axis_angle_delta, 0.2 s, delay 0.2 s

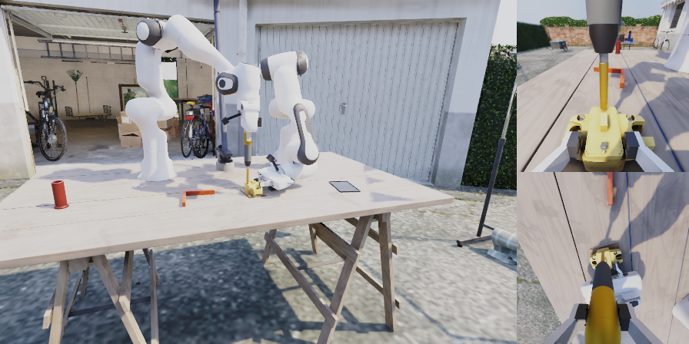R 420 -6 249, 0 0 -100, -99 17 0, 31. L 416 51 50, 8 -98 -16, -100 -9 0, 45. Camera 1570 -379 448, -90 33 -28, 34 94 2

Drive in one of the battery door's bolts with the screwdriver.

right position: 0.0 0.0 -0.5; rotation: -0.39 0.92 0.08 0.3; gripper: 0.0
left position: -0.2 0.1 -0.5; rotation: 0.99 0.12 0.01 0.6
